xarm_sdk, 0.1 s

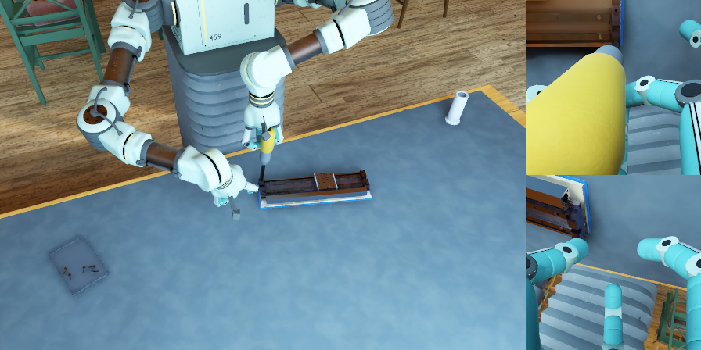R 456 -112 85, -41 36 -84, -59 -80 -6, 50, tips 0 -33 147, 28 16 147, -28 16 146. L 405 -20 161, 0 1 -100, 26 -97 -1, 0, tips 0 8 131, 1 -5 130, -7 1 130. Base. Camera 1218 -331 986, -63 24 -73, 36 93 0
right.set_servo_cartesian([455.7, -111.5, 85.2, -176.2, 33.0, -34.4])
right.set_gripper_position(297)
right.move_thumb(0.0, -33.1, 146.9)
right.move_index(28.4, 16.3, 146.6)
right.move_middle(-28.3, 16.2, 146.5)
left.set_servo_cartesian([404.9, -19.8, 161.1, -179.7, -0.2, 15.1])
left.set_gripper_position(0)
left.move_thumb(0.0, 8.5, 130.5)
left.move_index(1.1, -4.8, 130.0)
left.move_middle(-7.1, 1.3, 130.4)
base.move(0.0, 0.0, 0.0)

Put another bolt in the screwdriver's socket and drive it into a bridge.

right.set_servo_cartesian([447.4, -110.0, 88.2, -174.4, 36.3, -46.8])
right.set_gripper_position(296)
right.move_thumb(0.0, -32.1, 146.9)
right.move_index(28.9, 16.4, 146.7)
right.move_middle(-29.4, 16.6, 146.8)
left.set_servo_cartesian([404.9, -19.9, 160.9, -179.7, -0.2, 15.1])
left.set_gripper_position(47)
left.move_thumb(0.0, -4.5, 120.5)
left.move_index(-13.6, 8.1, 113.4)
left.move_middle(14.0, 8.2, 113.0)
base.move(0.0, -0.1, 0.0)
